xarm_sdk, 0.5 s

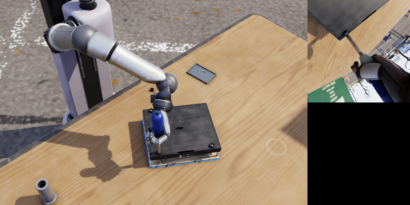R 633 -194 940, -3 -95 -32, 89 12 -44, 0, tips 33 51 87, 17 32 66, 4 31 65, -8 28 62. Base. Camera 1052 -541 1788, -48 43 -77, 66 75 1
arm.set_servo_cartesian([633.3, -194.2, 940.1, -125.6, 56.9, 147.0])
arm.set_gripper_position(0)
arm.move_thumb(32.7, 51.1, 87.5)
arm.move_index(17.2, 32.2, 65.9)
arm.move_middle(4.5, 30.7, 65.4)
arm.move_ring(-7.7, 27.7, 61.6)
base.move(0.0, 0.0, 0.0)

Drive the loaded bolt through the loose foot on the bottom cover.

arm.set_servo_cartesian([633.5, -195.3, 933.4, -124.8, 57.0, 147.7])
arm.move_thumb(29.1, 63.1, 80.6)
arm.move_index(17.1, 37.3, 41.9)
arm.move_middle(5.7, 35.8, 41.5)
arm.move_ring(-7.8, 35.7, 37.6)
base.move(-0.2, 0.2, 0.0)
